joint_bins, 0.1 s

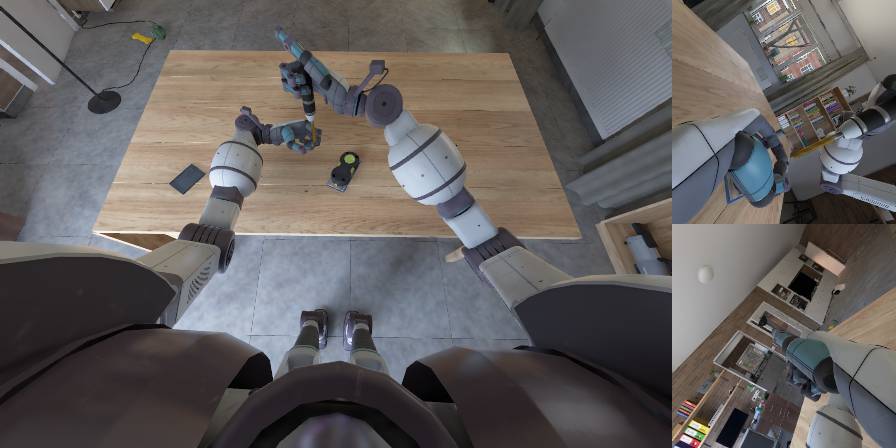R joints 38 22 -39 109 96 -36 40, 558 168 1155, -42 90 6, 91 42 -1, 0, tips 85 117 98, 31 49 81, 7 45 73. L joints 35 16 -10 65 109 -99 2, 591 99 923, -74 -67 7, -66 74 7, 0, tips 22 -50 133, 28 -64 135, 9 -55 83. Torso joints 550. Base. Camera 109 3 1504, 36 2 -93, 6 -100 0

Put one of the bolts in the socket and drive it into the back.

128 128 128 128 128 128 128 0 128 128 128 128 128 128 128 128 128 129 125 130 124 131 125 119 1 128 128 128 128 128 128 128 128 128 128 128 128 128
